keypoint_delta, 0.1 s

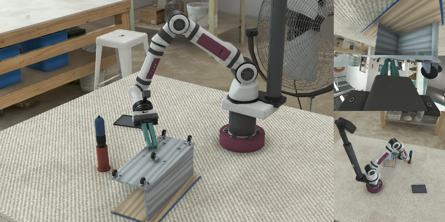R -72 746 1405, 20 40 -90, 98 1 22, 6. Camera 887, -1 41 91, 100 3 0

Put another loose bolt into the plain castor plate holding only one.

R498485496509502503500502502
